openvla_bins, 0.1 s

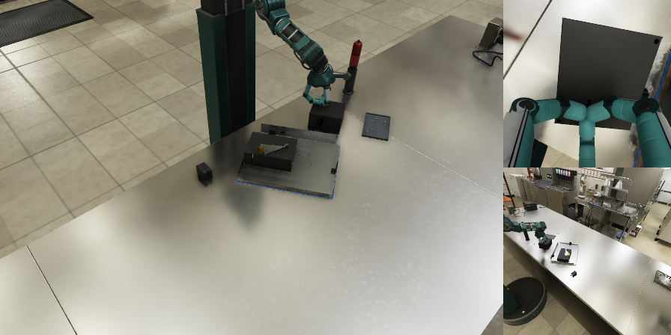R 257 -238 1484, 6 76 65, -63 53 -56, 1, tips 0 -10 135, 7 4 134, -8 5 134. Base. Camera 932, 0 -72 -69

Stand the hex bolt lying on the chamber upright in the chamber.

129 128 128 126 120 120 0 128 128 128 128 128 128 128 128 128 128 128 128
